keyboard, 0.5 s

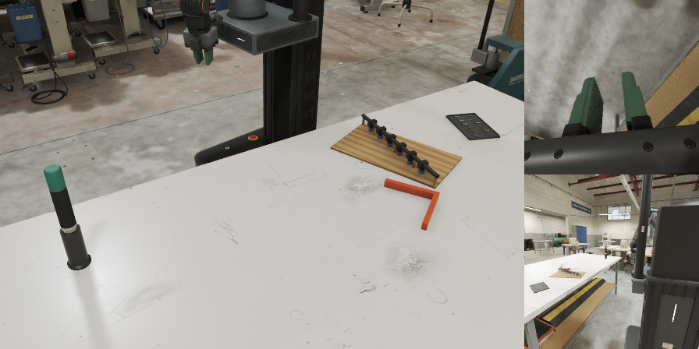R -191 603 1547, 6 98 16, 93 0 -36, 24. Base. Camera 732, 0 57 82, 100 1 0

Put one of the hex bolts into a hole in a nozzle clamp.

> d19 s8 q3 B 1 0 13.9
